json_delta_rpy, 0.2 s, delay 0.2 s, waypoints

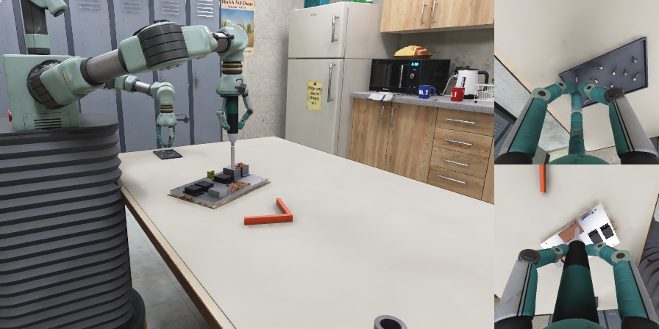R 502 -356 234, 1 1 -100, -77 64 0, 27, tips 0 -22 146, 19 12 146, -17 10 146. L 514 321 39, 0 0 -100, 7 -100 0, 8, tips 0 12 147, 10 -6 147, -10 -6 147. Base. Camera -10 -1335 421, 48 83 -27, 87 -50 1

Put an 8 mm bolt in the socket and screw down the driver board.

{"right": {"position": {"x": 0.3, "y": -0.9, "z": -9.5}, "rotation": {"roll": 0.6, "pitch": -0.2, "yaw": 0.0}, "grip": 0.09, "thumb": {"thumb_x": 0.0, "thumb_y": 29.9, "thumb_z": -18.1}, "index": {"index_x": -36.9, "index_y": -22.9, "index_z": -32.9}, "middle": {"middle_x": 33.1, "middle_y": -18.0, "middle_z": -24.0}}, "left": {"position": {"x": 0.1, "y": 0.8, "z": -6.3}, "rotation": {"roll": -0.2, "pitch": -0.2, "yaw": -0.8}, "grip": 0.06, "thumb": {"thumb_x": 0.0, "thumb_y": 0.1, "thumb_z": 0.0}, "index": {"index_x": 0.2, "index_y": -0.2, "index_z": 0.6}, "middle": {"middle_x": -0.3, "middle_y": -0.1, "middle_z": 0.1}}, "base": {"forward": 0.0, "left": 0.6, "turn_left": 0.0}}
